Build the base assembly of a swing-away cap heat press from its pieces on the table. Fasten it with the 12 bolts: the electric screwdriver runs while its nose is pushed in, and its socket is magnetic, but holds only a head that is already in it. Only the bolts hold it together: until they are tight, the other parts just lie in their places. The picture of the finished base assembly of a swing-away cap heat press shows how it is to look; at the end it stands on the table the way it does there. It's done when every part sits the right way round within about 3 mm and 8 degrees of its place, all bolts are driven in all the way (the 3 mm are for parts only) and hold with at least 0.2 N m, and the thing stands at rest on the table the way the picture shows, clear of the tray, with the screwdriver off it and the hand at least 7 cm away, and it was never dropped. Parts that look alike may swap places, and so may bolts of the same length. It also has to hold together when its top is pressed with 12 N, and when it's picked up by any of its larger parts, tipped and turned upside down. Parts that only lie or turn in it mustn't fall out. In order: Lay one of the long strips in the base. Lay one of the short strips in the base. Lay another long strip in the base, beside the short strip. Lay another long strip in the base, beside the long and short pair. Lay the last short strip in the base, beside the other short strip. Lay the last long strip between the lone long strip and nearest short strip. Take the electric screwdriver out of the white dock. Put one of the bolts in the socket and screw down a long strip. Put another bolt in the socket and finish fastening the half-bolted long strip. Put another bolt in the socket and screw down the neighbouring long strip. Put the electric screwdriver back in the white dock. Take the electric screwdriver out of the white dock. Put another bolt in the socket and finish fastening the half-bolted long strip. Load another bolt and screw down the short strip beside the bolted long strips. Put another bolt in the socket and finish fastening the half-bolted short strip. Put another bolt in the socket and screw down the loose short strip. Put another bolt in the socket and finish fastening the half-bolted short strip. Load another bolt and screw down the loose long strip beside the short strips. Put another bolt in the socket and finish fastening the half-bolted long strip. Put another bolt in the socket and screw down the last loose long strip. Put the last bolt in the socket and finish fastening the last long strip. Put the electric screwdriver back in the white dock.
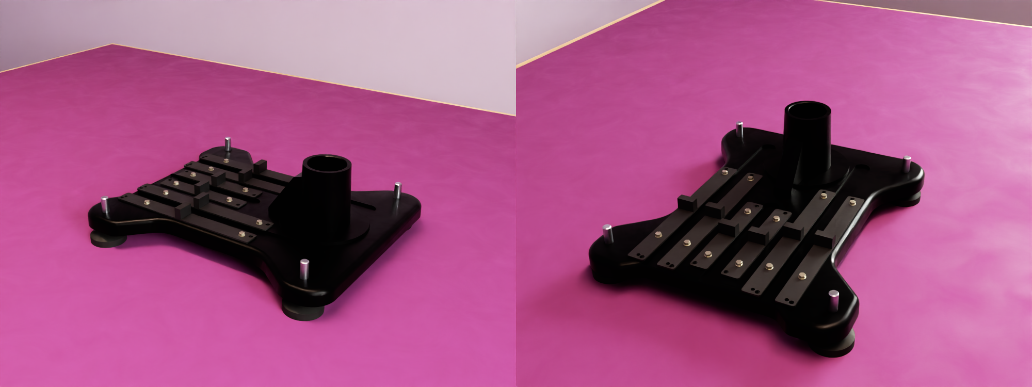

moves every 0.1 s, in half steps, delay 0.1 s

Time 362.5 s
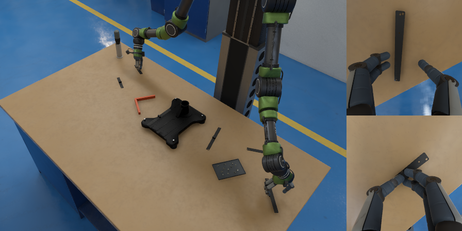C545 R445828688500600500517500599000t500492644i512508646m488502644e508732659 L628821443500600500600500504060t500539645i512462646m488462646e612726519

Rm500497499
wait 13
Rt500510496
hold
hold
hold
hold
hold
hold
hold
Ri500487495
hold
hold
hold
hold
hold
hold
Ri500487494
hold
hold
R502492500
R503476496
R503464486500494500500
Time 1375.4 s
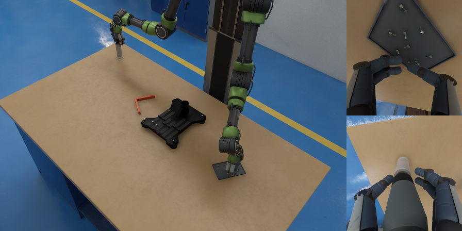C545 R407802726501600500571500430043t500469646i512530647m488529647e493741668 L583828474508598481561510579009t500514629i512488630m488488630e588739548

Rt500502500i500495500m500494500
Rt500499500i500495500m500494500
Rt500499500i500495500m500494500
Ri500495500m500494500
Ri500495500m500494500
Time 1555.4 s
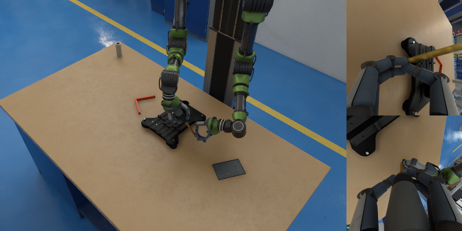C545 R519780520557582494577450539019t500477644i512513646m488513646e510736616 L535809517425566502448439559000t500503628i512498630m488497630e596745583

Lt500498499i500502499m500502499
R504498503502502500500
R503500505496494501500
R503500505494490501500 L500498502
R501500504494492501500
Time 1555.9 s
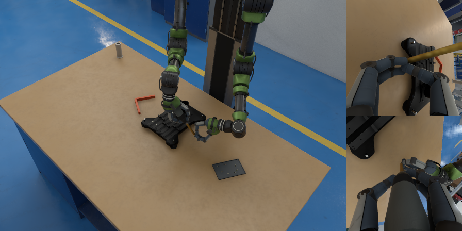C545 R519780520557582493579448533019t500477644i512513646m488513646e510736615 L535809517425566502448439559000t500503628i512497630m488497630e596745582

hold
R499498504
hold
hold
hold
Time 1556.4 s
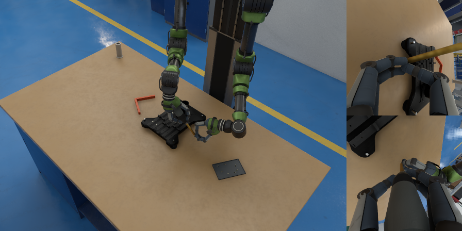C545 R519781520557582493578449537019t500477644i512513646m488513646e510736616 L535809517425566502448439559000t500503628i512497630m488497630e596745582

hold
hold
R502498502
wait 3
Lt500499500i500502499m500502499
Li500501499m500501499
Lt500501500
Lt500501501i500500499
Lm500501500
hold
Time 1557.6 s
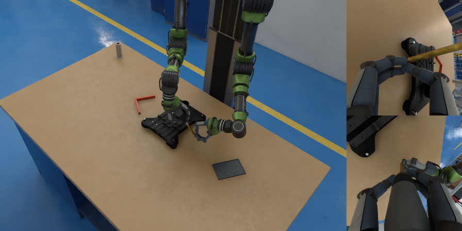C545 R519781520557582493578449537019t500477644i512513646m488513646e511736616 L535809517425566502448439559000t500503628i512496630m488496630e596745582

Li500501500
Li500501500
hold
Lt500501501
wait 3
R499494504
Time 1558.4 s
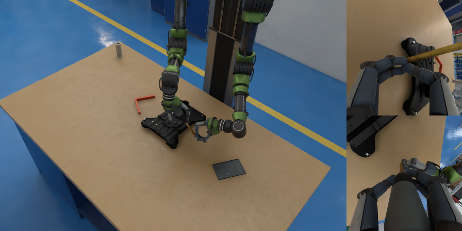C545 R519781520556582493578450537019t500477645i512513646m488513646e511736616 L535809517425566502448439559000t500503629i512496631m488496631e596745582

hold
R497490504 Li500500499m500500499
R495490503
R493486505i500483492
R491486504 Li500502499m500503499
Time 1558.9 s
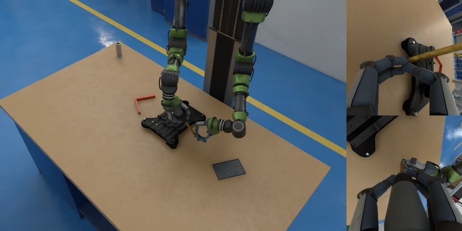C545 R518780520557582493578449537019t500477645i512513646m488513646e510736616 L535809517425566502448439559000t500504629i512496631m488495631e596745582

R491484504 L500500502i500501500m500501500
R491484504 Li500500501
R502500502 L500498502t500501500i500499500
hold
R506504503
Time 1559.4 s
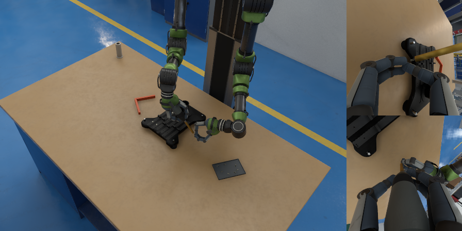C545 R517778520557582493578449537019t500477644i512513646m488513646e510736616 L535809517425566502448439559000t500505629i512496631m488496631e596745582

hold
hold
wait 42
R497496504 L502500502
R495490503 L506506501
R491484506500500502500 L511512498500500498500t500499500
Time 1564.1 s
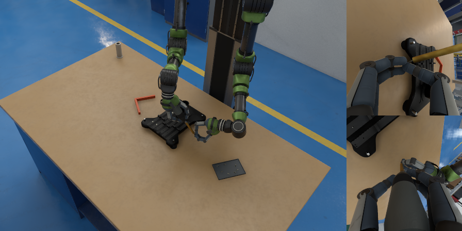C545 R518779520557582493578449537019t500477644i512513646m488513646e510736616 L535809517425566502448439559000t500505629i512496630m488496631e596745582

R486482508 L516516493499500494500
R484486509501500504500 L521516488500500490500t500499500
R481492513503500507500 L526518481499500484500t500503500i500498500m500498499
R479496516502498511500 L532516473500500478500t500507500i500494500m500494499
R474502521503498515500 L537516466501500474500t500509500i500492500m500492499
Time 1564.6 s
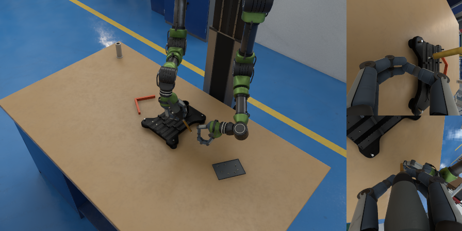C545 R514776522554584494579451536019t500477644i512513646m488513646e510736616 L539813513430571502443443559000t500505629i512495630m488495631e595745580

R471504525503500517500 L542516461499498471500m500493500
R466506530504500519500 L544516460500498469500
R463506534506500522500 L544512460500496469500
R461506533506498523500 L544510462499498471500
R461508535505498525500 L541510465499498471500
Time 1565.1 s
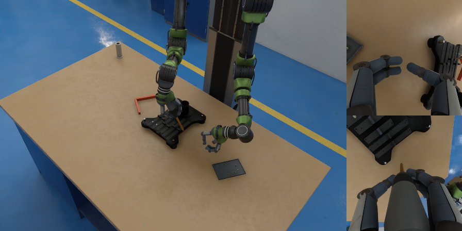C545 R507778527542591497585461535019t500477644i512513646m488513646e510738619 L549817505447585501432456558009t500514629i512488630m488488630e595744574

R458508537505498525500 L539512467499498473500
R458506537505500525500 L537514468501498474500
R456504536505500525500 L537514468501498474500
R459504535504498523500 L537514468499500471500
R459504533504498523500t500523491 L539514467500500469500
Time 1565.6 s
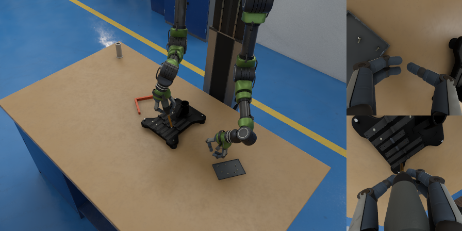C545 R497780535525597501591477535019t500477644i512513646m488513646e511739624 L558820496465594501423471557009t500514629i512488630m488487630e595744568

R461504531504498521500 L541514465500500469500
R466504528504500519500 L544512464500498469500
R473506525503498517500 L543512465500498469500
R479508523503498515500 L543510465499498471500
R484512517502500511500 L538508471499498475500
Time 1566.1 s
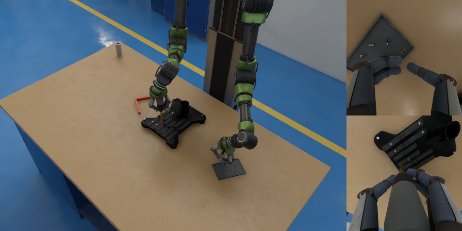C545 R489782541510599504593489536019t500477645i512513646m488513646e511741629 L568824488487599501418489557009t500514629i512488630m488487630e594743560

R490518512500500508500 L529508475498498479500
R494524509 L521510484499500485500
R497526506 L512514490500500492500
R499522504 L507514495499500496500
hold
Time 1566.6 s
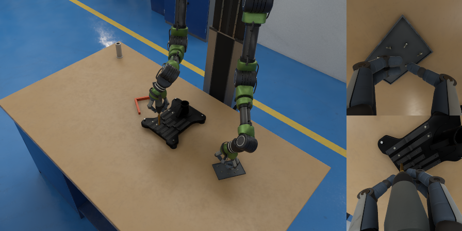C545 R487788543506600505593493536019t500477645i512513646m488513646e512742631 L573827483499600500417499556009t500514629i512488630m488487630e594741555

hold
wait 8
R499498504
hold
hold
hold
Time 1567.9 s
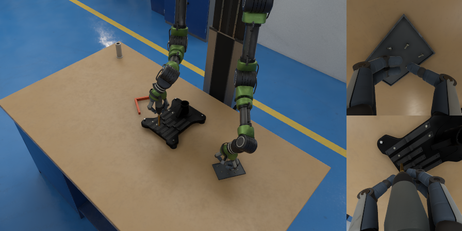C545 R487789543505600505593493536019t500477645i512513646m488513646e512742632 L574828483500600500417500556009t500514629i512488630m488487630e594741554

hold
hold
hold
hold
hold
hold
hold
Ri500482491
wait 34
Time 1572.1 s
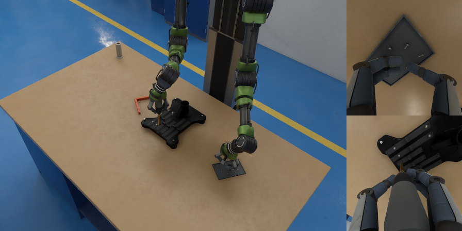C545 R487789543505600505593493536019t500477645i512513646m488513646e512742632 L574828483500600500417500556009t500514629i512488630m488487630e594741554

hold
hold
hold
hold
hold
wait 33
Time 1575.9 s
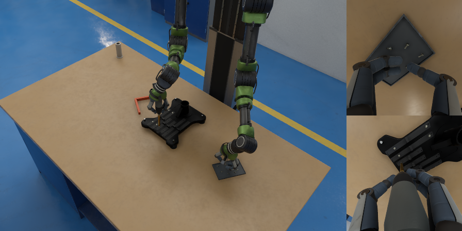C545 R487789543505600505593493536019t500477645i512513646m488513646e512742632 L574828483500600500417500556009t500514629i512488630m488487630e594741554

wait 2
R499498504
R497502507
R496506509
R497506507
R499504504
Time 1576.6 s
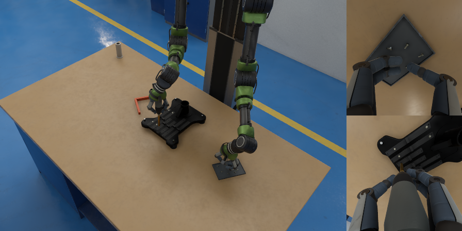C545 R487790543506600505593493536019t500477645i512513646m488513646e512742632 L574828483500600500417500556009t500514629i512488630m488487630e594741554

R500504502
hold
R500502502
R499502504
R499502504
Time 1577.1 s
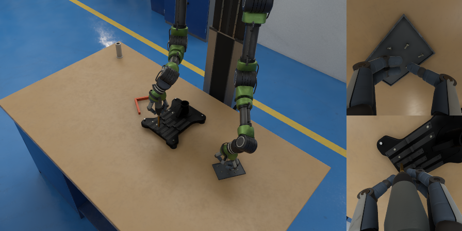C545 R487791544505600505593493536019t500477645i512513646m488513646e512742633 L574828483500600500417500556009t500514629i512488630m488487630e594741554

R499504504
R502504502
R500496502
R500494502
hold
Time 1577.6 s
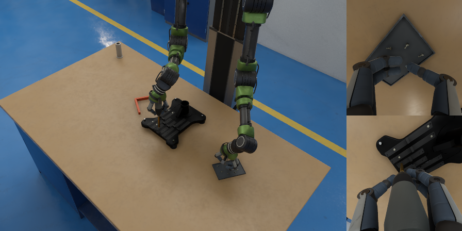C545 R487792544506600505593493536019t500477645i512513646m488513646e512742633 L574828483500600500417500556009t500514629i512488630m488487630e594741554

hold
hold
hold
hold
hold
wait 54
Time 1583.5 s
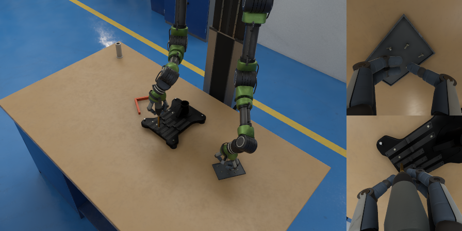C545 R487792544506600505593493536019t500477645i512513646m488513646e512742633 L574828483500600500417500556009t500514629i512488630m488487630e594741554

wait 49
R501498504
R501500504
R499502504
R500502502
R500502502
hold
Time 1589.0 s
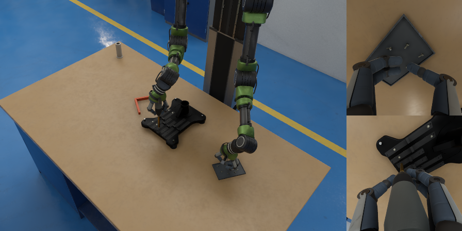C545 R487793544506600505593493536019t500477645i512513646m488513646e512742633 L574828483500600500417500556009t500514629i512488630m488487630e594741554

R502500502
R501500504
R501502504
R501502504
hold
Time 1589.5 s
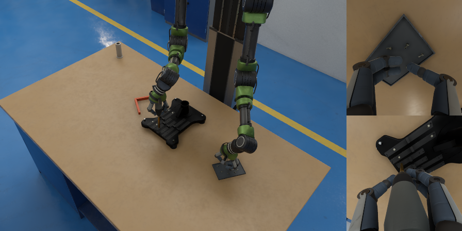C545 R487793544505600505593493536019t500477645i512513646m488513646e512742633 L574828483500600500417500556009t500514629i512488630m488487630e594741554

hold
R499500506
R497500504
hold
R498500502
hold
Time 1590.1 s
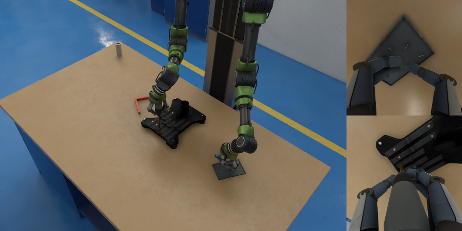C545 R487793544506600505593493536019t500477644i512513646m488513646e512742633 L574828483500600500417500556009t500514629i512488630m488487630e594741554

R500498500
hold
R502500502
hold
R501498504
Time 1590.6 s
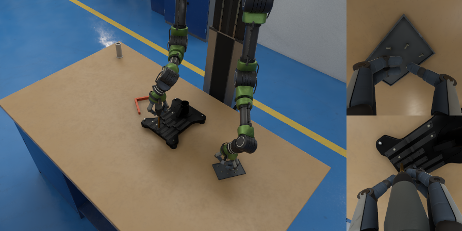C545 R487793544506600505593493536019t500477644i512513646m488513646e512742633 L574828483500600500417500556009t500514629i512488630m488487630e594741554

hold
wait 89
R499500504
R499506504
R499510504
R499512504
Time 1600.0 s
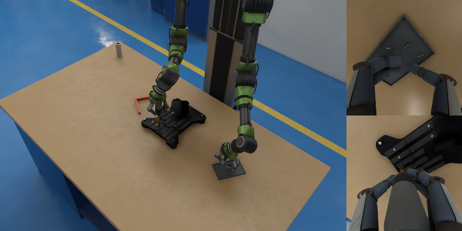C545 R487793544505600505593493536019t500477644i512513646m488513646e512742633 L574828483500600500417500556009t500514629i512488630m488487630e594741554

R499512504
R499512504
R499512504
R499512504
R499514504
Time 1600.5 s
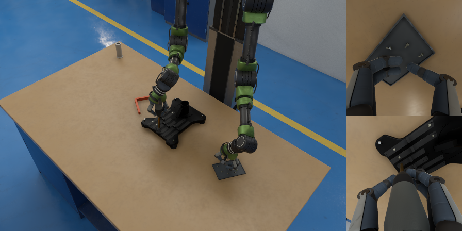C545 R487794544505600505593493536019t500477644i512513646m488513646e512742633 L574828483500600500417500556009t500514629i512488630m488487630e594741554

hold
R501514504
hold
hold
R499514506
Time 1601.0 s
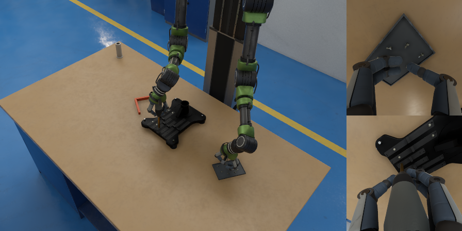C545 R487794543505600505593493536019t500477644i512513646m488513646e512742632 L574828483500600500417500556009t500514629i512488630m488487630e594741554

hold
R501514506
hold
R501514504
hold
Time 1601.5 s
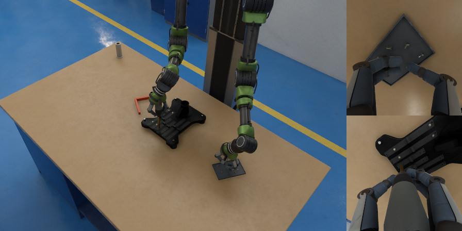C545 R487795543505600505593493536019t500477644i512513646m488513646e512742632 L574828483500600500417500556009t500514629i512488630m488487630e594741554

R501516506
hold
R501514506t500524490i500483492m500481491
hold
hold
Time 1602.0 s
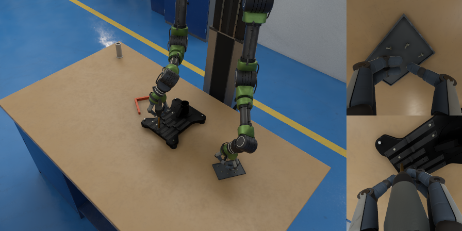C545 R487795543505600505593493536019t500477644i512513646m488513646e512742632 L574828483500600500417500556009t500514629i512488630m488487630e594741554

Rm500480491
R501516506
hold
hold
hold
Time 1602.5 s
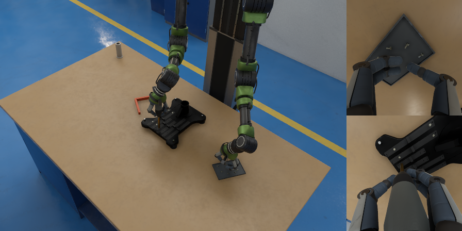C545 R487795543505600505593494536019t500477644i512513646m488513646e512742633 L574828483500600500417500556009t500514629i512488630m488487630e594741554

hold
hold
hold
hold
hold
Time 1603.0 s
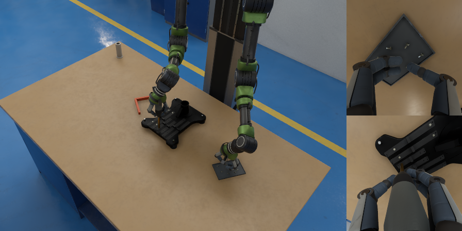C545 R487795543505600505593493536019t500477644i512513646m488513646e512742633 L574828483500600500417500556009t500514629i512488630m488487630e594741554

R501516504
hold
hold
hold
hold
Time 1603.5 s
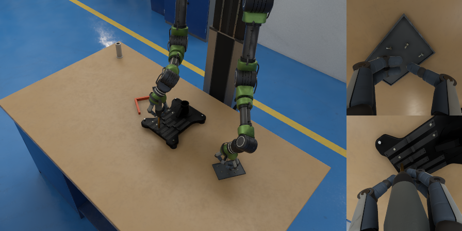C545 R487795543505600505593494536019t500477644i512513646m488513646e512742632 L574828483500600500417500556009t500514629i512488630m488487630e594741554

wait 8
R501512506
R499508506
R499502506
R501496506
R501488504
R501482504
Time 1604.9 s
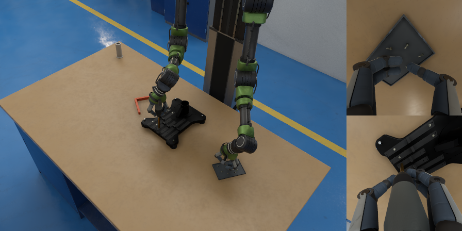C545 R487794543505600505593493536019t500477644i512513646m488513646e512742633 L574828483500600500417500556009t500514629i512488630m488487630e594741554

R502474500
R503462494
R506460491
R506466491
R503478494
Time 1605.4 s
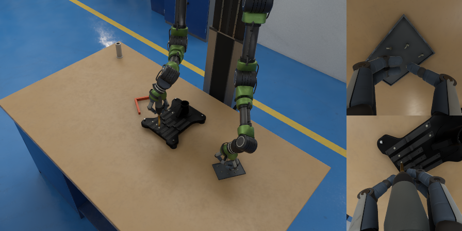C545 R487789542505600505593493536019t500477644i512513646m488513646e512742632 L574828483500600500417500556009t500514629i512488630m488487630e594741554

hold
hold
hold
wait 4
R500496502
hold
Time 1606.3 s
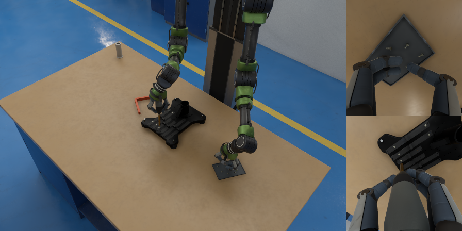C545 R487787542505600505593493536019t500477644i512513646m488513646e512741630 L574828483500600500417500556009t500514629i512488630m488487630e594741554

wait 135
Ri500483493
hold
hold
Ri500483492
hold
hold
hold
hold
hold
hold
hold
hold
hold
hold
hold
hold
hold
hold
hold
hold
hold
hold
hold
hold
hold
hold
hold
hold
hold
hold
hold
hold
hold
hold
hold
hold
hold
hold
hold
hold
hold
hold
hold
hold
hold
hold
hold
hold
hold
hold
hold
hold
Rt500523490
hold
hold
hold
hold
hold
hold
hold
hold
hold
hold
hold
hold
hold
hold
hold
hold
hold
hold
hold
hold
hold
hold
hold
Ri500482491
hold
hold
hold
hold
hold
hold
hold
hold
hold
hold
hold
hold
hold
hold
hold
hold
hold
hold
hold
hold
hold
hold
hold
hold
L498498500
L495500495500498500500
L493500493
L492500490500496500500
L492500490
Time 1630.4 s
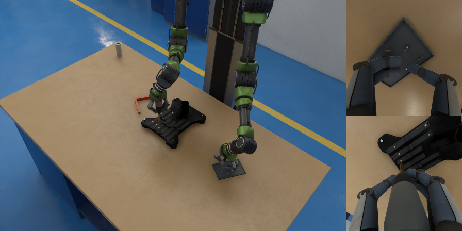C545 R487787542505600505593493536019t500477644i512513646m488513646e512741630 L573828482500600500417500555009t500514629i512488630m488487630e593741553

L491500492
L493502493498498500500
L493502493498496500500
L493504493500496500500
L493504493500496500500
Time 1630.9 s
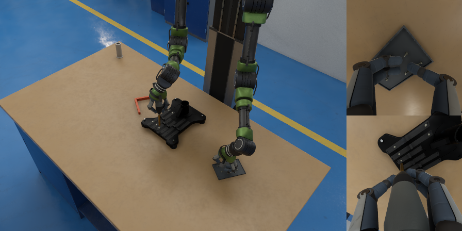C545 R487787542505600505593493536019t500477644i512513646m488513646e512741630 L571829480500600500415500553009t500514629i512488630m488487630e593740550

L495506493
L496508499500498500500
L498506500
L500506502
L500504502
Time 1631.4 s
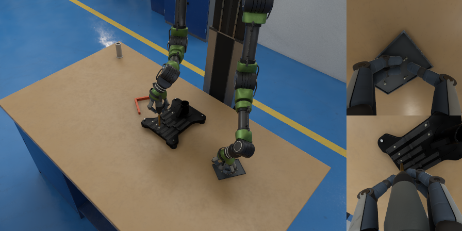C545 R487787542505600505593493536019t500477644i512513646m488513646e512741630 L570831478500600500414500552009t500514629i512488630m488487630e592739548

hold
L500502502
L500502502
L502502502
L502502502
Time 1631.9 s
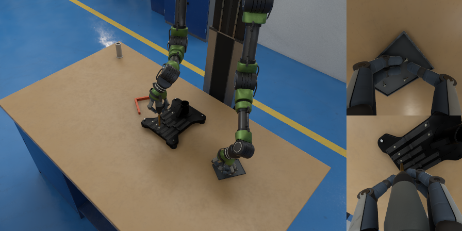C545 R487787542505600505593493536019t500477644i512513646m488513646e512741630 L570832478500600500414500552009t500514629i512488630m488487630e592739547

L502504502
L500498502
hold
Lt500500501
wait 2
Lt500501501
hold
